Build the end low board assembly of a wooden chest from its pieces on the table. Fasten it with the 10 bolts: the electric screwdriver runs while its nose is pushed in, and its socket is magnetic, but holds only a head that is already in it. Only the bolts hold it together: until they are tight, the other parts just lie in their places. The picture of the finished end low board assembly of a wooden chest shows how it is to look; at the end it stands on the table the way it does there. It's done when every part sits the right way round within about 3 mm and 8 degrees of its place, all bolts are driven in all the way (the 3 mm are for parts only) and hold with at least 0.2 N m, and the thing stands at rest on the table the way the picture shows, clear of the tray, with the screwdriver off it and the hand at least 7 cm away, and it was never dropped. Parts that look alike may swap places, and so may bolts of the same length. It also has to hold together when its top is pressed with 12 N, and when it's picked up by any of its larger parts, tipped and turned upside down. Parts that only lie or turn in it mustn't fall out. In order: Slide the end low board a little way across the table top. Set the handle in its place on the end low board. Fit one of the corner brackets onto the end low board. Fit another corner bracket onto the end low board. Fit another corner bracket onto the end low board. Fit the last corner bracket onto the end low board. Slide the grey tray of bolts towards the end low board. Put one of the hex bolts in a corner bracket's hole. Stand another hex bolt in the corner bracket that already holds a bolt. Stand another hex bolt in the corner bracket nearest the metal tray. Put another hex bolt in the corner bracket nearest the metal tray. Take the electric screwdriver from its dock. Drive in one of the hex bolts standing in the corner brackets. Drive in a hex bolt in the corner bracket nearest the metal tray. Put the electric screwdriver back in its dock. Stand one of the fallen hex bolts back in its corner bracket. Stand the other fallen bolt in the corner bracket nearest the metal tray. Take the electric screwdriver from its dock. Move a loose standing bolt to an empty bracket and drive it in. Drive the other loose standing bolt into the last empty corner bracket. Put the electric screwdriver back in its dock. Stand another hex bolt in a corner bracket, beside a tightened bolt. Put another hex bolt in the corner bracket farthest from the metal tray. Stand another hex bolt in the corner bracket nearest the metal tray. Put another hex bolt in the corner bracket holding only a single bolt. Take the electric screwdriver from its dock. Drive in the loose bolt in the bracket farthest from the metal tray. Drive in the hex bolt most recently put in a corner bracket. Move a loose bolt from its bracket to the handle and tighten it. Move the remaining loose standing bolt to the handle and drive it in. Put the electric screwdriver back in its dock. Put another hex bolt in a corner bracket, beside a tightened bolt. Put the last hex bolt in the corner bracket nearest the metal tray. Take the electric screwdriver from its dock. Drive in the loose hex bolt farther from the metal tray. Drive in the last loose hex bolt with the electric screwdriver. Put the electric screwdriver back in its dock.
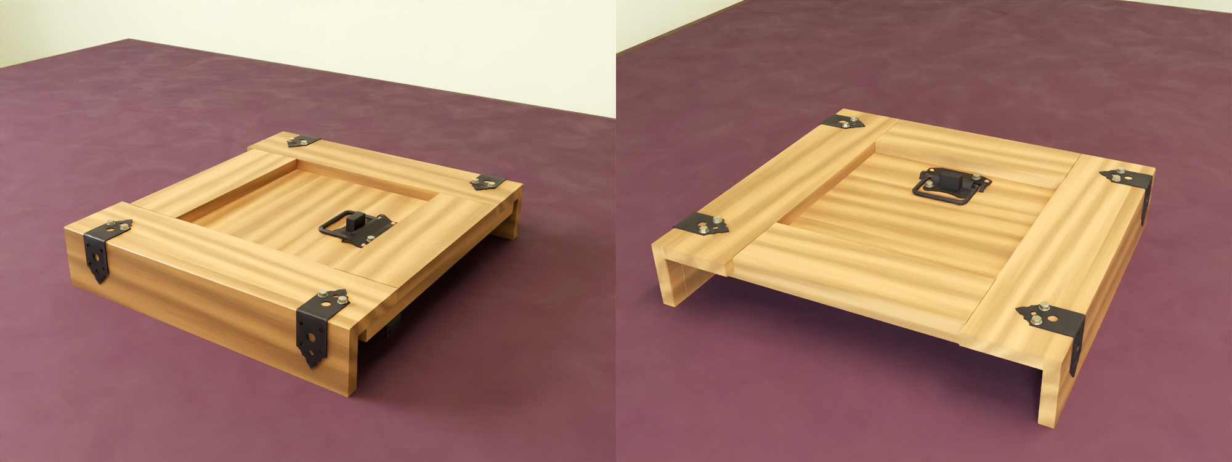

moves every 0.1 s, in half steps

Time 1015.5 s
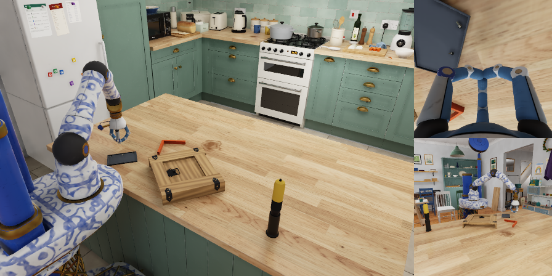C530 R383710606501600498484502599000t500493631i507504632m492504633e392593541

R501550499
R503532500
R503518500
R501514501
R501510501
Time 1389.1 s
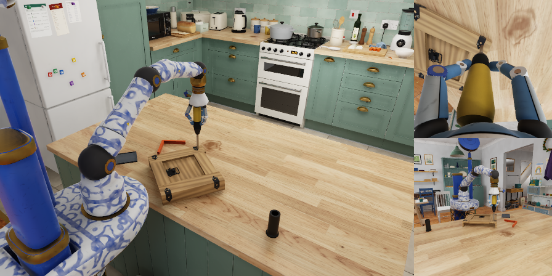C530 R494666579500600497596501526028t500469646i518509646m486508646e447589511

R486484494501500501500
R467486487501498501500
R446490477
R428492466500496500500i467477472
R412492461499494501500i468477474
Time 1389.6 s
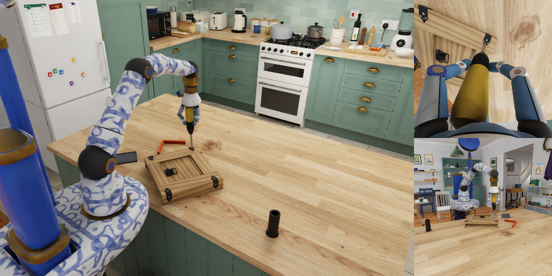C530 R484664574500600499596500528029t500468646i516509645m484506646e440578505

R407496461
R404496461499496501500i470477475m529478475
R404496461499494501500
R407496461499494501500i471477475
R412498461499496501500
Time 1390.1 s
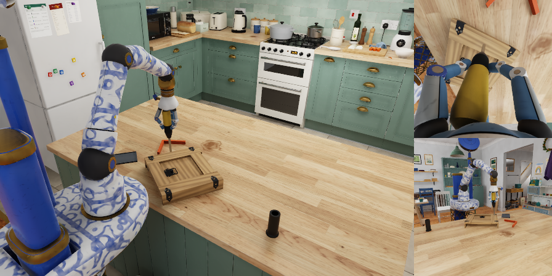C530 R458664564500600498594500533029t500468646i515509645m484506646e427564495

R421496464499496501500
R437496471i471476475m530479475
R454496480499498501500
R476496489
R490498495
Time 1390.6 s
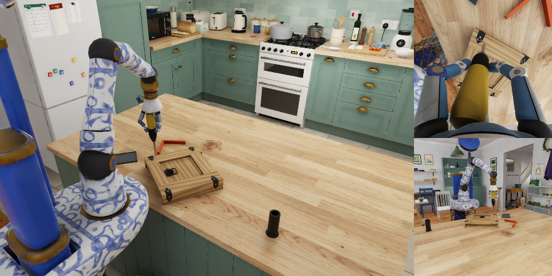C530 R443664558500600498594500535029t500468646i515509645m484506646e421559488

R499498499499500501500
Ri472476476
hold
hold
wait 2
Ri472475476m530479475
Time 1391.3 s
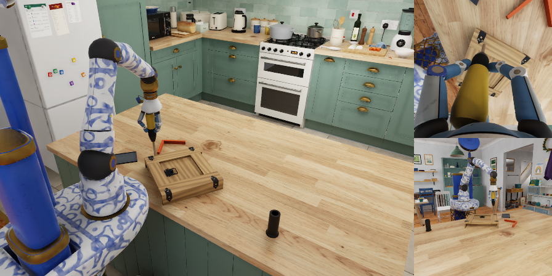C530 R443664558500600498594501535029t500468646i516509645m484506646e421559488

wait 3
Ri472475476
hold
hold
Rm529480475
hold
Ri473475476
hold
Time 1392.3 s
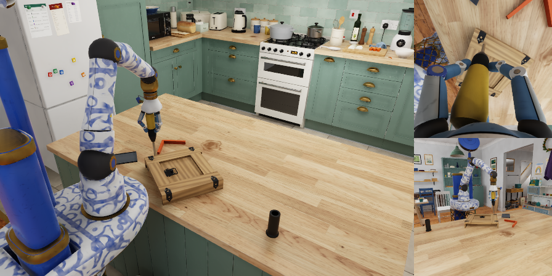C530 R443664558500600498594501535029t500468646i516508645m485506646e421559488

hold
hold
Rt500536481
hold
hold
hold
Ri473475477
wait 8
Ri474475477
hold
hold
hold
R503498500500500503500
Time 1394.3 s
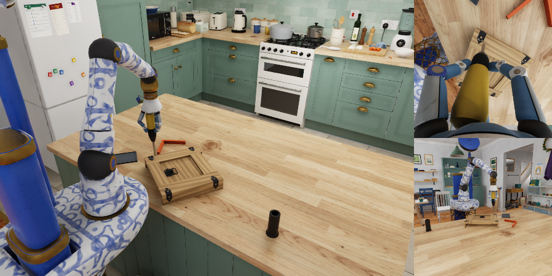C530 R443664558500600498594501535029t500468646i517508645m485506646e421559488

R506500503498500510500
R510504505497498517500
R514506506495498521500
R514506506493498522500i474475478
R515506505493498522500
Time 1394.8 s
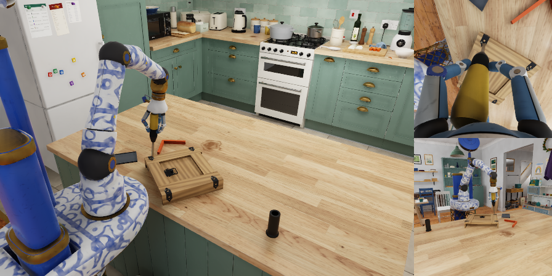C530 R445666559483598493592518536029t500468646i517508645m485507646e427563493

R514506503495500521500
R510504502497500517500
R504504502498500510500
R500506500
R500504500
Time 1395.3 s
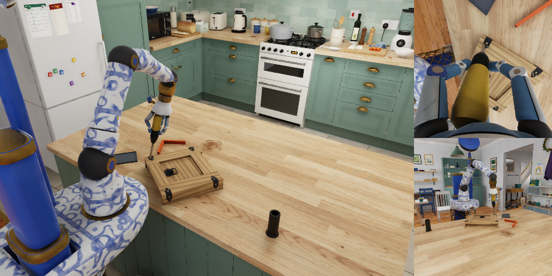C530 R446669559473596491589528535029t500468646i517508646m485507646e432567497

hold
R501498499
hold
Rm529479475
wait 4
Ri474475478
hold
R499496499
hold
hold
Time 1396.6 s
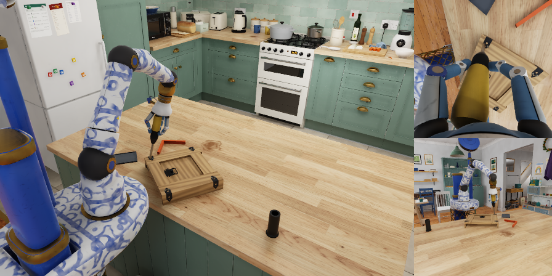C530 R446669559474596491589528535029t500468646i517508646m485507646e432567496

hold
Rm528478475
hold
Ri475475479
hold
hold
hold
hold
R501496499
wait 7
R500498500
R500500500
R500500500
R500502500
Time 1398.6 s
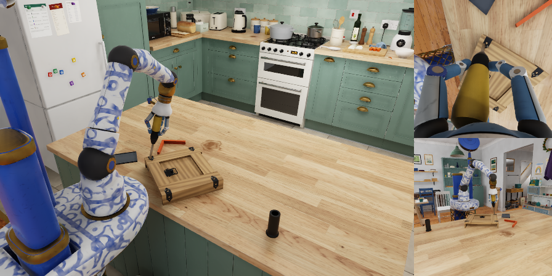C530 R446669559474596491589528535029t500468646i517508646m485507646e432567497

R499502499
hold
R500496500
hold
R501496499
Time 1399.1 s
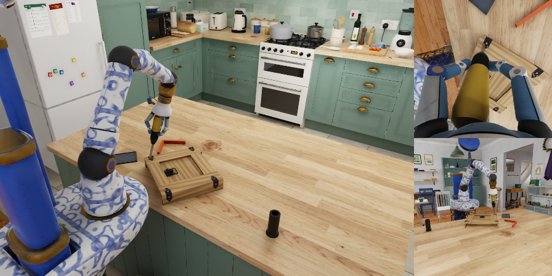C530 R446670559474596491589528535029t500468646i517508646m485507646e432567497

hold
hold
hold
hold
R500498500501496501500i475475480
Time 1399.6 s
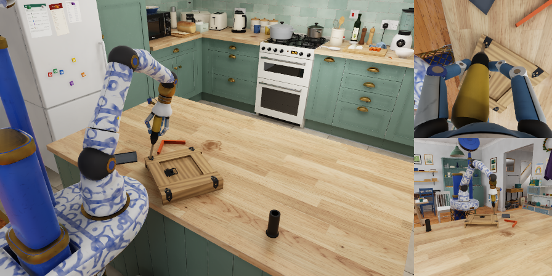C530 R446670559474596491589528535029t500468646i517508646m485507646e432567497

R499498501504482502500
R497498503508468500500
R497498503510462502500i474475479m527477475
R497500500510462502500
R499500499510462502500
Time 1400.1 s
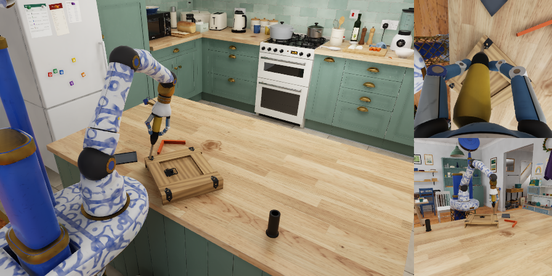C530 R445670560475596491576525560029t500468646i518508646m486507646e433567496

R499498499508464500500
R499498499508464500500
R501498499510464499500i474476479
R501498499511462500500t500536480
R501498501508462500500m526477475
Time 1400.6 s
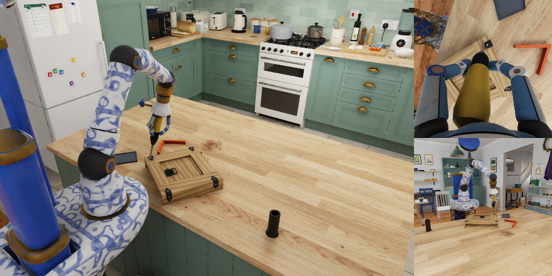C530 R444669561478597492551518584029t500468646i518508646m486507646e435566495

R501498504508462500500
R498498504508464500500
R499498501508464500500
R497498503510462499500
R496498501510462499500
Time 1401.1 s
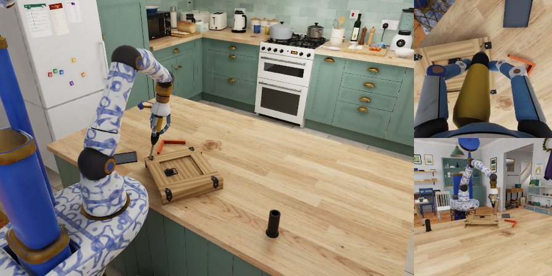C530 R443669563479598493523511597029t500468646i518508646m486507646e436566494

R494496500508464500500m526476475
R499496499508464500500
R499498499508468500500
R500498497504482499500i473476479
R500496497
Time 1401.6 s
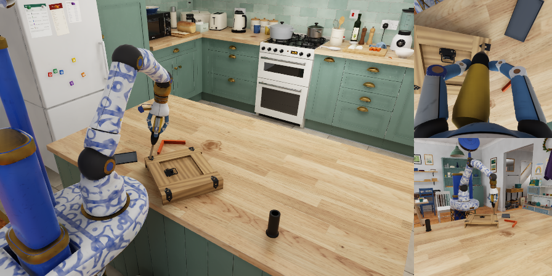C530 R441669563481598496491502600029t500468646i518508646m486507646e437565492

hold
hold
hold
hold
R499498499
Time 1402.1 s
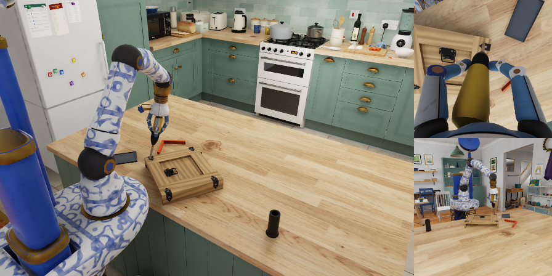C530 R441669563481598496491502600029t500468646i518508646m486507646e437565492

R496498498499498496500
R494498500i473477479
R496498498499500496500
R496498498499500496500
R494498497499500496500
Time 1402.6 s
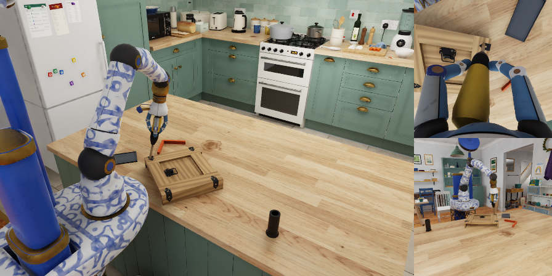C530 R440669563483599496491502600029t500468646i518508646m486507646e436564492

R493498498499500496500
R496498498499500496500
R496498498499500496500
R494498500499500496500
R494498500499498496500
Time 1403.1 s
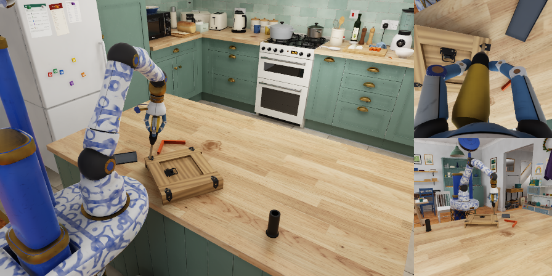C530 R439668563487599496491502600029t500468646i518508646m486507646e434564491

R496498498499498496500
R496498498499500496500m525475476
R496496498499500496500
R496498498499500496500
R496498498499500496500
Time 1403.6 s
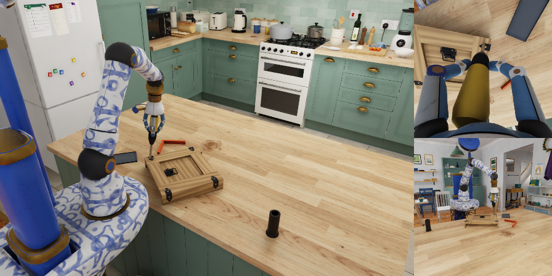C530 R438668563489599496491503600029t500468646i518508646m485507646e432563491

R494498497499500496500
R496498498499500496500
R496498498499500496500
R494498500
R494496500499500496500
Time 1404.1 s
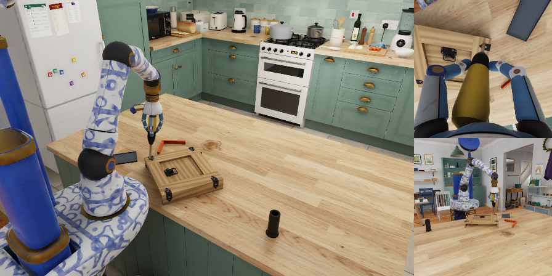C530 R436668563493600497491503600029t500468646i518508646m485506646e431562491

R496498498
R496498498499500496500
R496498498
R493498498499498496500
hold
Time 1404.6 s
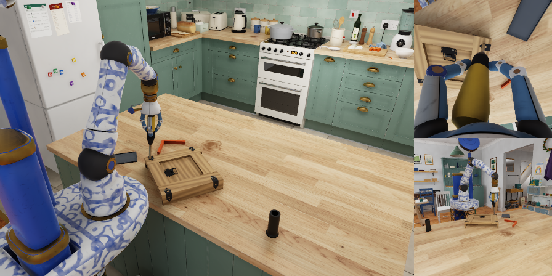C530 R435668563496600497491503600029t500468646i518508646m485506646e429562490

R496496498499500496500
R496498498
R494498497499500496500
R496498498
R494498500499500496500
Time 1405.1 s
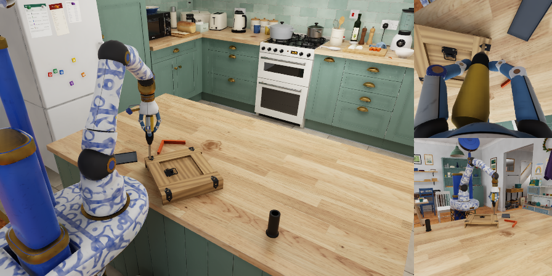C530 R434668562499600497491503600029t500468646i518508646m485506646e427561490

R496498498
R496498498499500496500
R496498498
R494498500497500497500
R496498498499500496500
